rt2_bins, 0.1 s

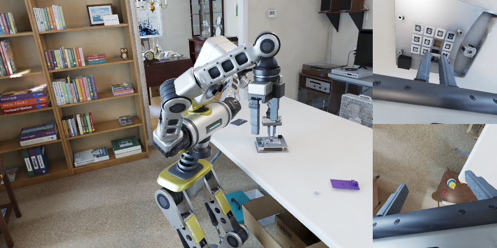R 442 -231 1277, 0 1 -100, -1 100 1, 110. L 101 618 826, 1 0 -100, -84 -54 -1, 17. Base. Camera 755 -923 1580, -61 70 -37, 77 63 -8

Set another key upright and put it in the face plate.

0 128 128 128 128 128 128 0 128 128 125 128 128 128 225 128 128 128
